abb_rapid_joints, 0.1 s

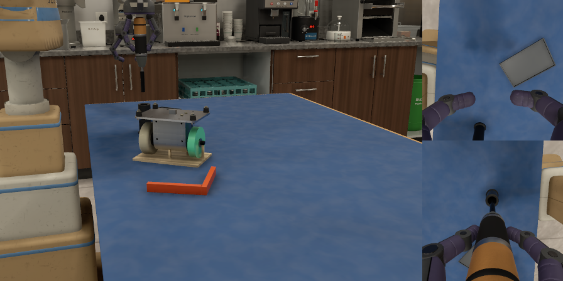R joints 119 -2 -109 96 -66 25 16, 351 -43 1034, 0 2 -100, -99 12 0, 29, tips 0 -23 146, 0 23 146. L joints 107 33 -111 117 -72 6 8, 345 229 960, 0 -1 -100, 97 25 0, 39, tips 0 28 130, 0 -28 131. Torso joints 548. Base. Camera 157 -1473 1139, 27 92 -27, 96 -28 0
T_ROB_R: MoveAbsJ [118.6,-1.9,-108.6,95.7,-66.4,25.1,15.7], vmax, fine, tool0;
T_ROB_R: g_MoveTo 29.3;
T_ROB_R: Set_thumb [0.0,-23.0,145.9];
T_ROB_R: Set_index [0.0,22.9,146.0];
T_ROB_L: MoveAbsJ [106.7,32.6,-111.3,117.1,-72.2,6.1,7.6], vmax, fine, tool0;
T_ROB_L: g_MoveTo 39.4;
T_ROB_L: Set_thumb [0.0,28.4,130.2];
T_ROB_L: Set_index [0.0,-27.6,130.5];
Set_torso [548.0];
Set_base [0.0,0.0,0.0];

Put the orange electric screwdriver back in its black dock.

T_ROB_R: MoveAbsJ [118.6,-1.8,-108.7,95.6,-66.4,25.1,15.5], vmax, fine, tool0;
T_ROB_R: g_MoveTo 14.3;
T_ROB_R: Set_thumb [0.0,0.2,136.8];
T_ROB_R: Set_index [0.0,-10.9,129.1];
T_ROB_L: g_MoveTo 39.6;
T_ROB_L: Set_thumb [0.0,28.6,130.2];
T_ROB_L: Set_index [0.0,-27.3,130.4];
